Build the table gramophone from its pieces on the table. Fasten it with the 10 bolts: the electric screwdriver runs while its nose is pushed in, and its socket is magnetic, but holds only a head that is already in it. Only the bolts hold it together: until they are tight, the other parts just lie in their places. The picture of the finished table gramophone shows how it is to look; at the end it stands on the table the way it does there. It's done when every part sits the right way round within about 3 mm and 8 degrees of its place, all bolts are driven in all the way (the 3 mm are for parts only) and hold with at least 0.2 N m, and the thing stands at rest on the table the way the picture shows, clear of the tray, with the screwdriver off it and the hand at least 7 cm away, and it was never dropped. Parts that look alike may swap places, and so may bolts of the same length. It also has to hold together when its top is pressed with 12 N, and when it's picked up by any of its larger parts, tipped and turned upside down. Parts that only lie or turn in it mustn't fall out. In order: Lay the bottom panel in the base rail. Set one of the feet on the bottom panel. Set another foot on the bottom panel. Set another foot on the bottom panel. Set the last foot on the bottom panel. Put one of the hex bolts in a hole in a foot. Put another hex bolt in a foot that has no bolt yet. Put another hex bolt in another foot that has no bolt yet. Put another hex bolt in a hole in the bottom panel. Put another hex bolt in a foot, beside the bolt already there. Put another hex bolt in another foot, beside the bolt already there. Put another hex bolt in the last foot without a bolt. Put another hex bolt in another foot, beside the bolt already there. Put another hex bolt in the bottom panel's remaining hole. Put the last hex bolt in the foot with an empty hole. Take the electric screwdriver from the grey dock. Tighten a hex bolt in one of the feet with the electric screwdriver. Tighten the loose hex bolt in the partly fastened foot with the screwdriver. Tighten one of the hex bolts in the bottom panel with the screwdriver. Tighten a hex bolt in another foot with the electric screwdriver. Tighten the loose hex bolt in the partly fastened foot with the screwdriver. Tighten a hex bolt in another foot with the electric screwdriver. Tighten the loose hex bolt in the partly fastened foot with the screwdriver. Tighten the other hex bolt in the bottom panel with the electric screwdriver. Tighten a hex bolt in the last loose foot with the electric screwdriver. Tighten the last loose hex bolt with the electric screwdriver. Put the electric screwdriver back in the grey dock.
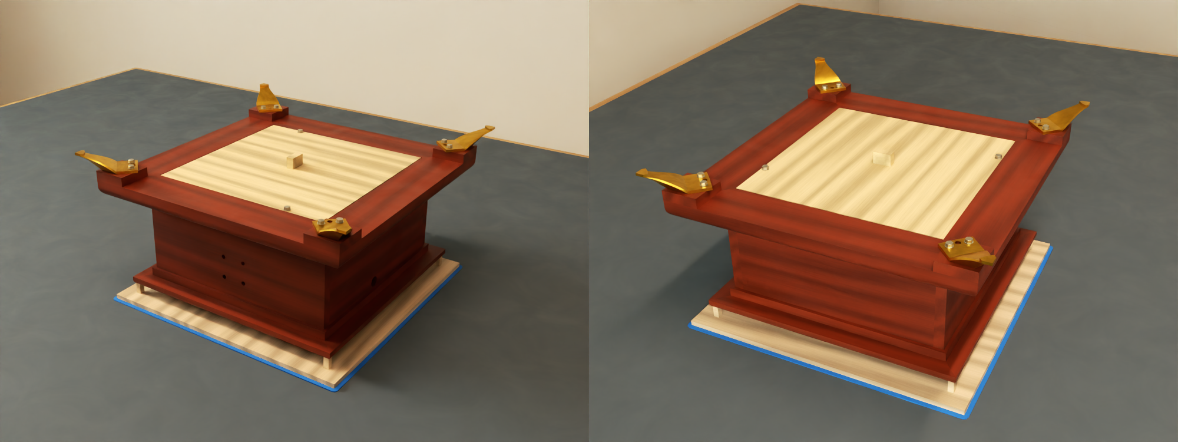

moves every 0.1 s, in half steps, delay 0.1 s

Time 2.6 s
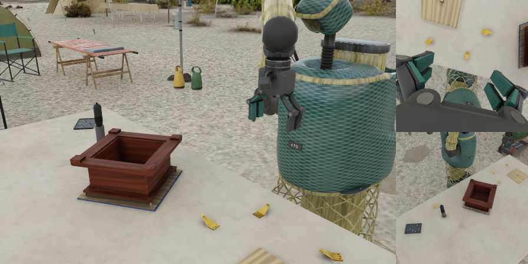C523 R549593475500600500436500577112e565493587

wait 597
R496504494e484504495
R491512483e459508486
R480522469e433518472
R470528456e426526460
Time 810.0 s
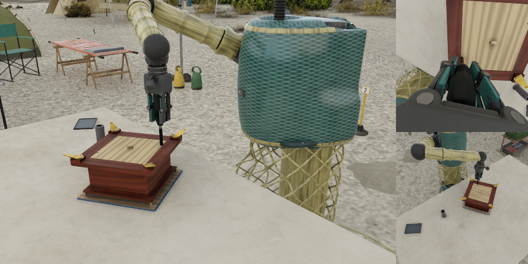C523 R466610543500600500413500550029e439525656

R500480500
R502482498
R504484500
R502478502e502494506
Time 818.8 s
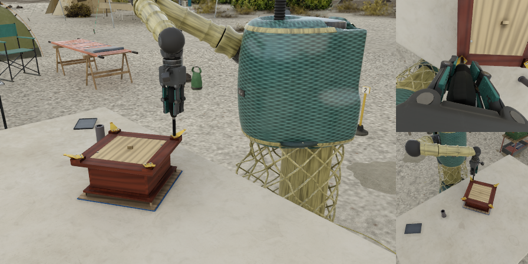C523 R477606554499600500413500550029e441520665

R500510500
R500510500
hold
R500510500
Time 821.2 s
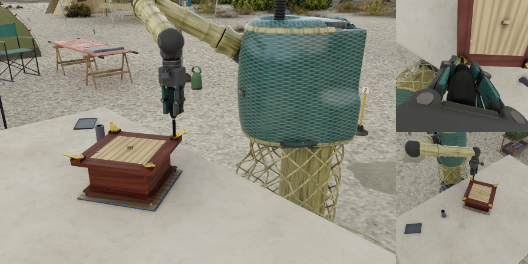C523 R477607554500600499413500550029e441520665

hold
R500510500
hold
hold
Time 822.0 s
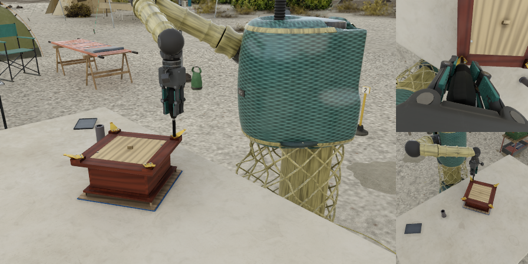C523 R477607554500600499413500550029e441520665

hold
R500510500
hold
hold
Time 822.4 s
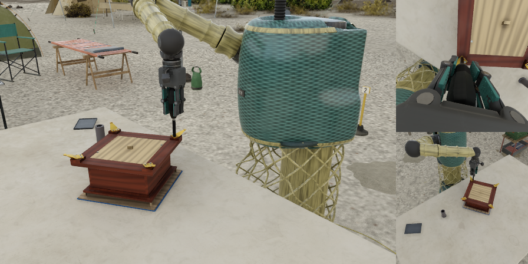C523 R477607554500600499413500549029e441520665

hold
R500512498
hold
hold
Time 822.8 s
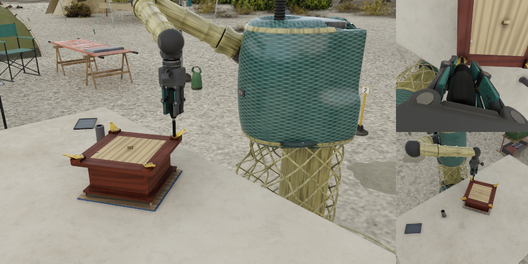C523 R477607554500600499413500550029e441520665

hold
hold
hold
hold
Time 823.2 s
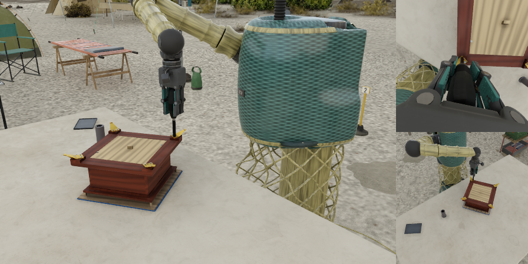C523 R477607554500600499413500550029e441520665

hold
hold
hold
hold
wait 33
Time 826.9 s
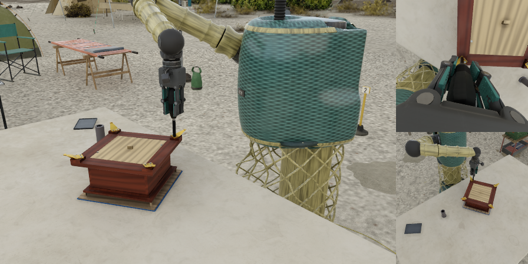C523 R477607554500600499413500550029e441520665

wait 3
R500504500
R500496500
R500488500
R500484500
R500482500
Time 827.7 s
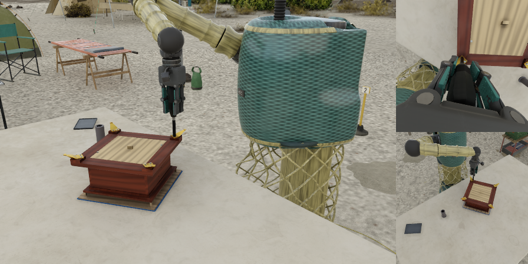C523 R477606554500600499413500550029e441519665

R500484500e500498504
R498490504
R493496510
R493500516
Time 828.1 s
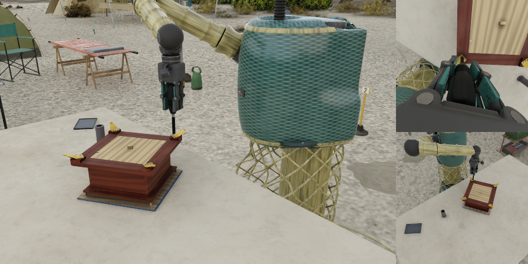C523 R476603555500600499413500550029e441519667

R493500516
R495502510
R500504504
R502504500
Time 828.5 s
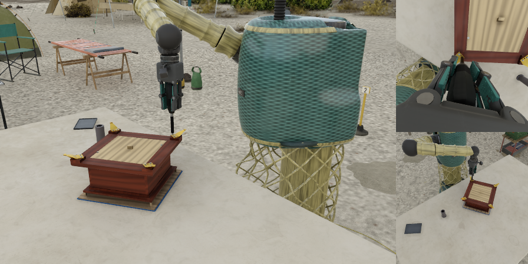C523 R475604557500600499413501550029e441519670

R500504500
R500506500
R500508500e496510500
R500512500
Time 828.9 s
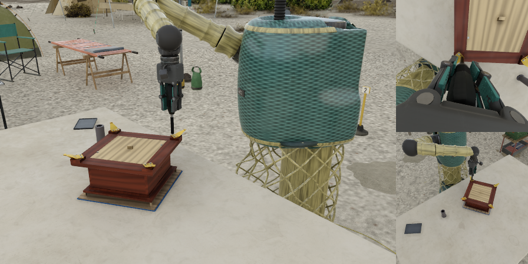C523 R475605557500600499413500550029e441519670

R500514500
R500514500
R502514500
hold
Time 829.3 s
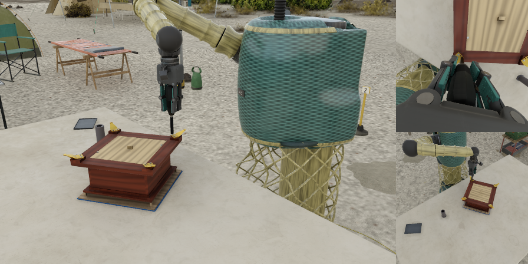C523 R475606558499600499413499550029e441520670

hold
hold
R500510500
hold
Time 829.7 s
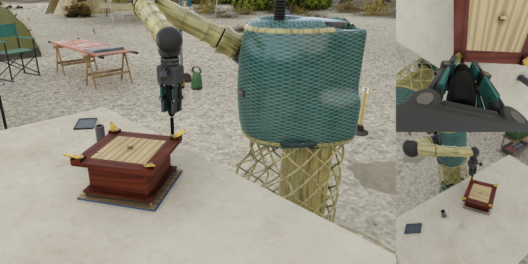C523 R475606558499600499413500550029e441520669

hold
hold
hold
hold
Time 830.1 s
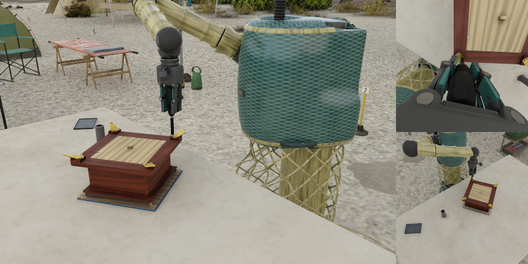C523 R475606558500600499413500550029e441520669

R498510500
hold
hold
hold
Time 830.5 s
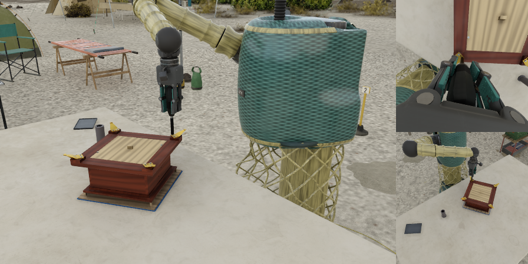C523 R475607558500600499413501550029e441520670

hold
R500510500
hold
hold
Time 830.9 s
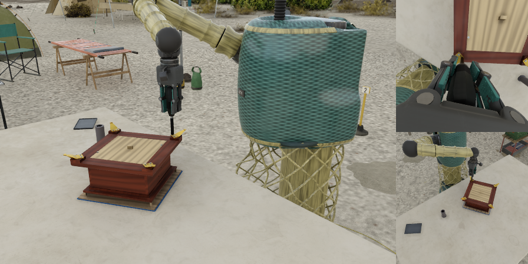C523 R475607558500600499413501550029e441520670

hold
R500508498
hold
R500510498
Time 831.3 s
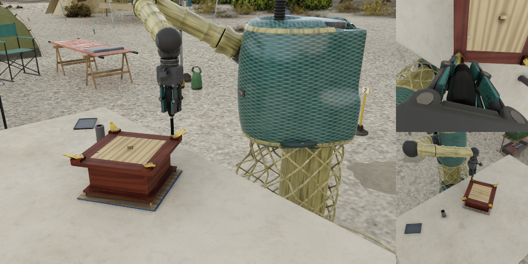C523 R475607558500600499413500550029e441520670

hold
hold
R500510500
hold
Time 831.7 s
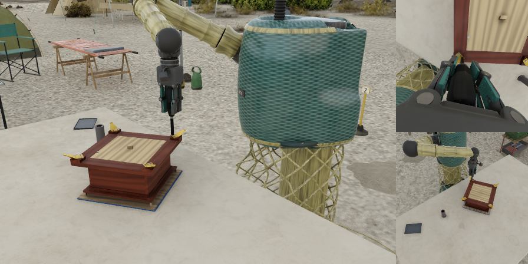C523 R475607558500600499413500550029e441520669

hold
hold
hold
R500510498
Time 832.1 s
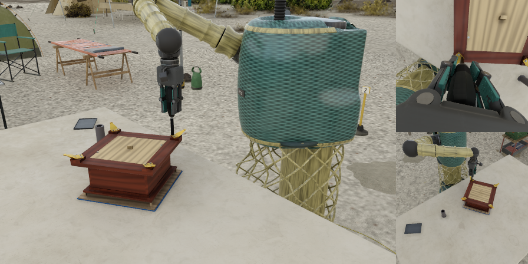C523 R475607558500600499413500550029e441520669

hold
hold
hold
hold
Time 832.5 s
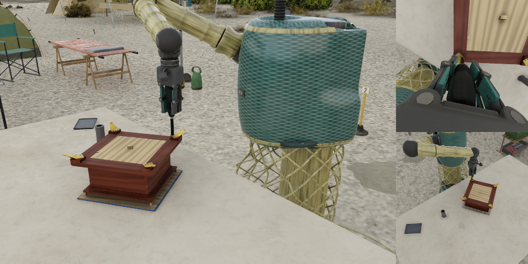C523 R475607558500600499413500550029e441520669

hold
R500510498
hold
R500510500
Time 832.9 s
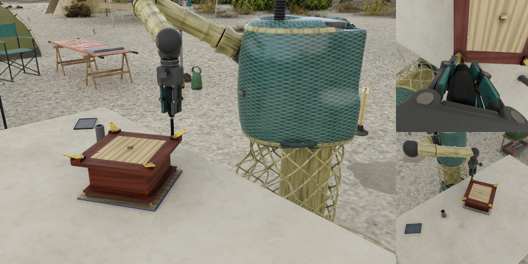C523 R475607557500600499413500550029e441520669

hold
hold
hold
R500510498
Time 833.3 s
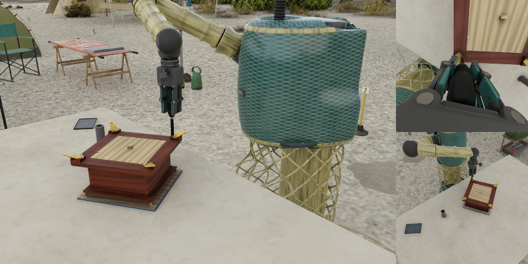C523 R475607558500600499413500549029e441520669

hold
hold
hold
hold
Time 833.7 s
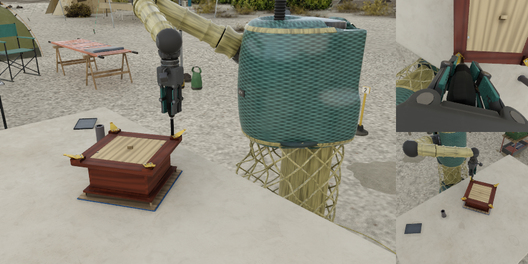C523 R475607558500600499413500550029e441520669

hold
hold
hold
R500508500
R500500500
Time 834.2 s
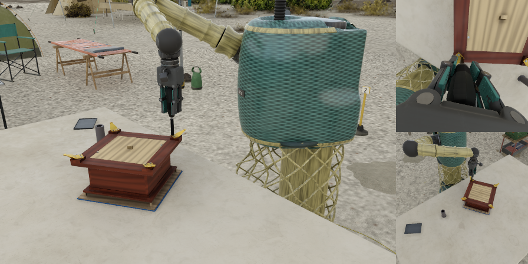C523 R475607558500600499413500550029e441520669

R500490500e500500502
R500484498
R500484500
hold
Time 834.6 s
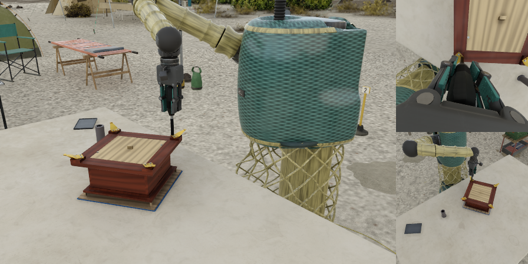C523 R475606558500600499413500550029e441520670

hold
hold
hold
hold
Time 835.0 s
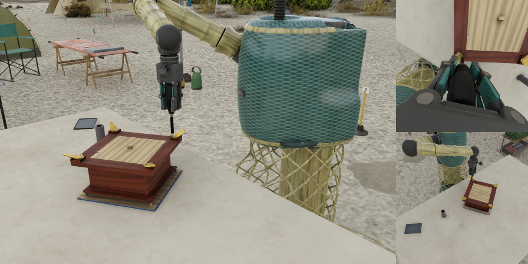C523 R475604558500600499413500550029e441519670

hold
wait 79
R500486500
R500472500
R487464509e503494520
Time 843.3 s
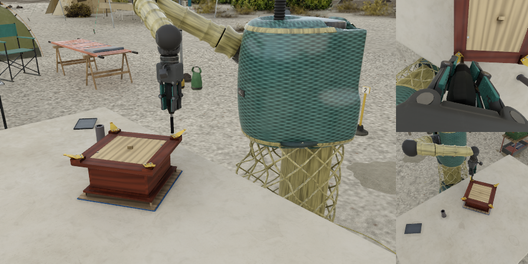C523 R475604558500600499413500550029e441519670

R469464522
R446476539
R429490552e496518572
R421504560
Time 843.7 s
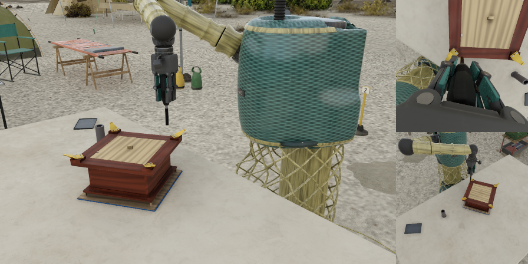C523 R468597562500600499413500550029e442518678

R417512562e496530578
R417514562
R417514564e500532572
R417516564
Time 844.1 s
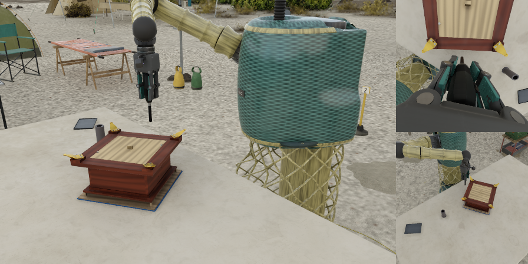C523 R451599576500600499413501550029e442524695

R415518564e503532566
R414518566
R416520566e507532560
R419522564
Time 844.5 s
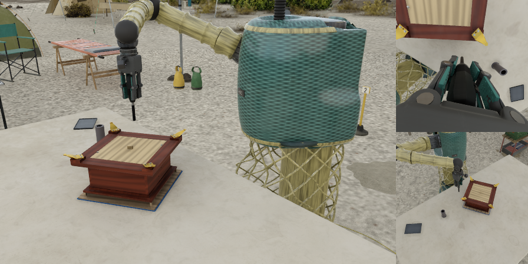C523 R432604591500600499413501550029e443531710

R417524562
R417524562e508530544
R419522562
R415522564e508528538
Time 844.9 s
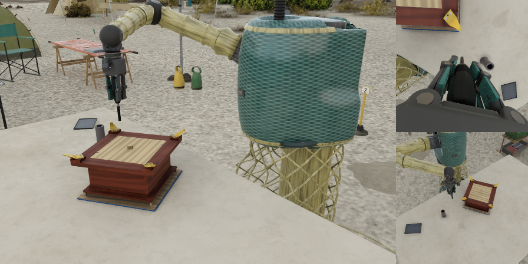C523 R415609605501600499413501550029e444538721

R415520564
R423520556
R436518545e503520518
R454518532
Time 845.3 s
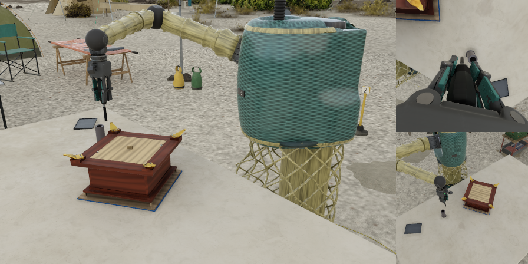C523 R397614619501600499413501550029e446543728

R471518519
R486522507
R496526502
R500536498e494518500
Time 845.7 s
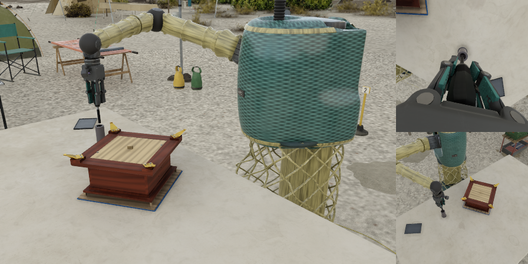C523 R390619624500600499413501550029e446547730

R500546496
R500554498
R502552498
R502550498e494526498
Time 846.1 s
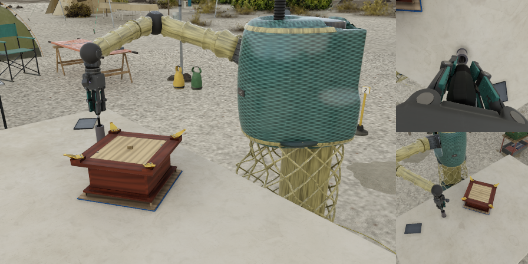C523 R389629624500600499413501550029e444550729

R500546496
R500540498
R500526500
R502516500
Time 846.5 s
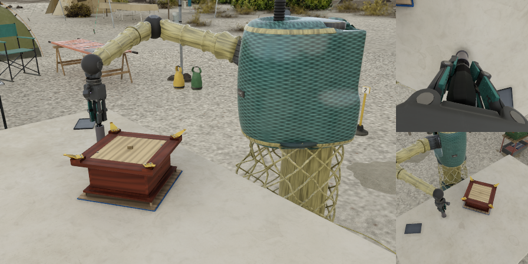C523 R389640624500600499413501550029e443555728

R502510498
hold
hold
hold
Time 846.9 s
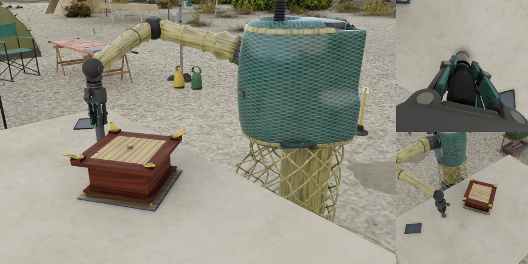C523 R389643624500600499413500550029e443556728

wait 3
R500500498500500500522
hold
hold
R502500500
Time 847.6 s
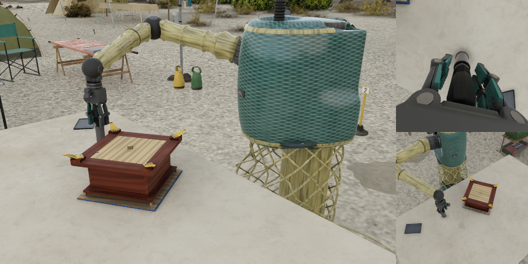C523 R389643623500600499413500550052e443556727

hold
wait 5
R500498500
R500486500
R500470500e504494506
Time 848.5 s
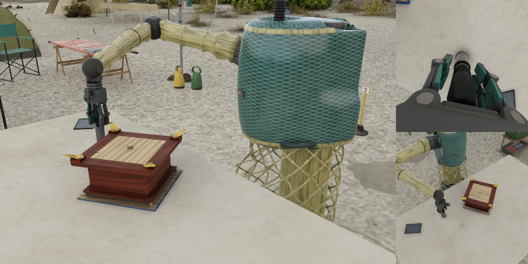C523 R389643624500600499413501550051e443556728

R500448500
R502432498
R502416496e510468505
R502410496
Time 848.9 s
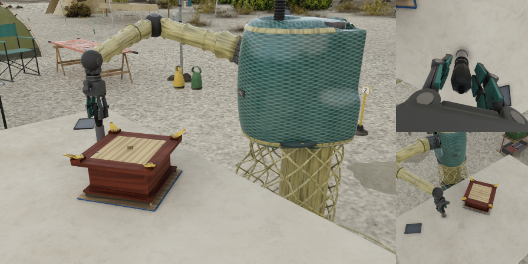C523 R389633624500600499413500550051e444552729

R500414498e510468503
R500420498
R502438498
R502456500
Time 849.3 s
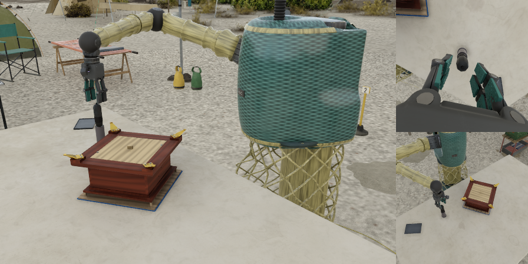C523 R389615623500600499413500550051e446545729

R500478500e502496502
hold
hold
hold
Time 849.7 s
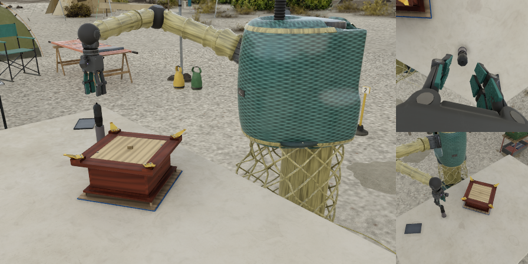C523 R390609623500600499413500550051e447543729

hold
hold
hold
hold
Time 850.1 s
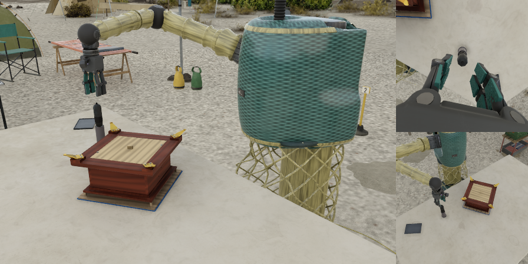C523 R390609623500600499413500550051e447543729

hold
hold
hold
hold
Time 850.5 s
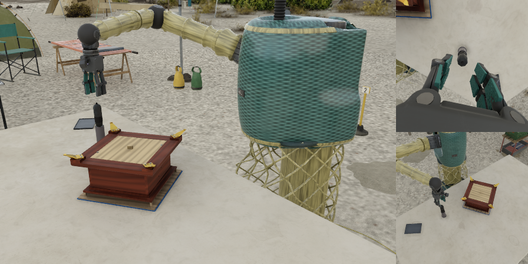C523 R390609623500600499413500550051e447543729

hold
hold
hold
hold
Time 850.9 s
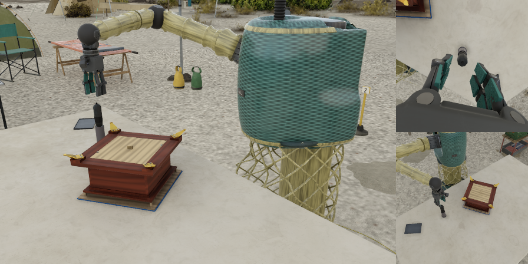C523 R390609623500600499413501550051e447543729

done
